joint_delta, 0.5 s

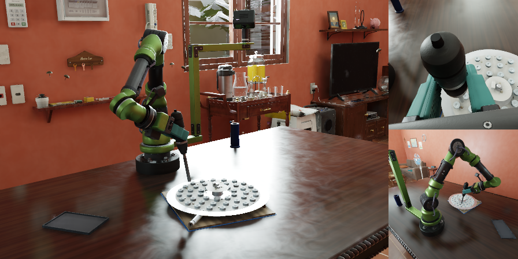R joints 23 28 -26 104 -6 133 -30, 292 -100 958, -4 86 -51, 99 10 10, 36. Camera 1256 -786 1228, -77 60 -21, 62 79 -3

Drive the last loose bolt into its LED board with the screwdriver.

R398471446521562405647490
